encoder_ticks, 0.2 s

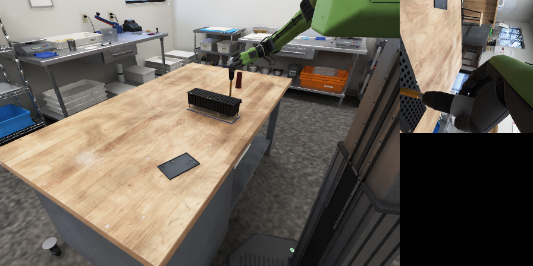R joints -31 64 45 62 -13, 311 -645 275, 79 -35 -50, 42 91 2, 27, tips 14 25 124, 24 67 126, 7 66 126, -10 43 56. Torso joints 917. Base. Camera 273 519 606, 15 -83 -54, -98 -18 0
1692,2777,2555,2756,1901,27,14,25,124,24,67,126,7,66,126,-10,43,56,917,0,0,2048

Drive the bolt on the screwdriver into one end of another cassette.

1694,2773,2555,2751,1900,12,19,61,110,21,48,120,6,49,119,-10,42,56,917,0,0,2048
